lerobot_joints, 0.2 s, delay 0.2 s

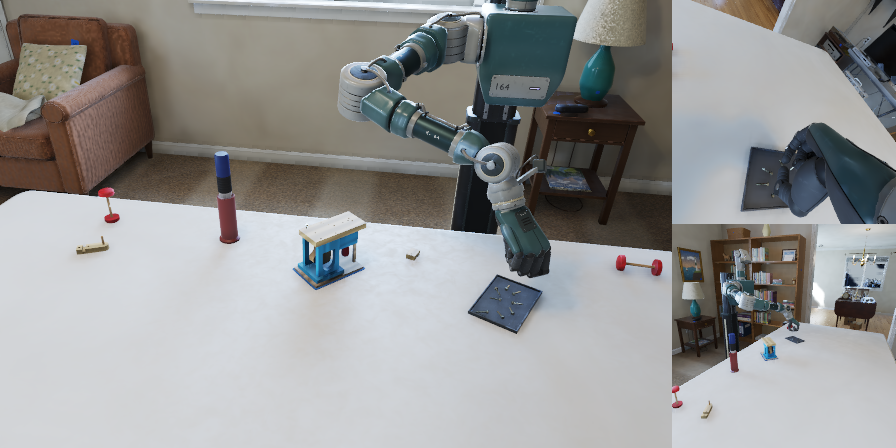R joints 79 34 -97 96 66 -49 32, 556 3 60, -11 -2 -99, 77 63 -10, 0, tips 17 37 106, 19 57 108, 7 44 74, -10 41 66, -21 40 59. Torso joints 650. Base. Camera 1442 -235 662, -85 -12 -51, -15 99 1
{"j1.pos": 79.4, "j2.pos": 34.2, "j3.pos": -97.1, "j4.pos": 96.2, "j5.pos": 65.9, "j6.pos": -49.2, "j7.pos": 32.0, "grip.pos": 0, "thumb_x.pos": 17.3, "thumb_y.pos": 37.0, "thumb_z.pos": 106.4, "index_x.pos": 18.9, "index_y.pos": 56.9, "index_z.pos": 107.8, "middle_x.pos": 6.5, "middle_y.pos": 43.6, "middle_z.pos": 74.5, "ring_x.pos": -10.2, "ring_y.pos": 40.7, "ring_z.pos": 65.7, "little_x.pos": -21.1, "little_y.pos": 39.6, "little_z.pos": 58.8, "t1.pos": 649.8, "forward.pos": 0.0, "left.pos": 0.0, "turn_left.pos": 0.0}

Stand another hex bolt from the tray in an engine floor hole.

{"j1.pos": 78.8, "j2.pos": 34.0, "j3.pos": -97.2, "j4.pos": 95.9, "j5.pos": 65.4, "j6.pos": -48.8, "j7.pos": 32.0, "grip.pos": 0, "thumb_x.pos": 17.2, "thumb_y.pos": 36.9, "thumb_z.pos": 106.5, "index_x.pos": 18.3, "index_y.pos": 57.0, "index_z.pos": 108.1, "middle_x.pos": 6.5, "middle_y.pos": 43.7, "middle_z.pos": 74.6, "ring_x.pos": -10.2, "ring_y.pos": 40.7, "ring_z.pos": 66.0, "little_x.pos": -21.1, "little_y.pos": 38.6, "little_z.pos": 60.0, "t1.pos": 649.8, "forward.pos": 0.0, "left.pos": 0.1, "turn_left.pos": 0.0}
